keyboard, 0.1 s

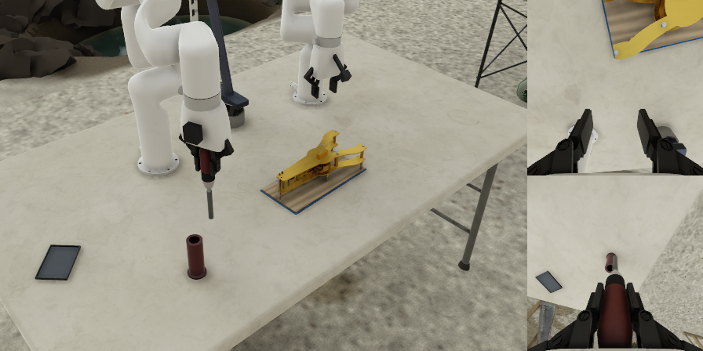R -112 710 989, 1 100 2, 89 -1 -46, 30. L 201 822 1543, 1 100 0, -86 1 -51, 60. Camera 1020, 1 60 80, 100 -2 0

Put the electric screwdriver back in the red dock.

R> a10 s10 q2 x30
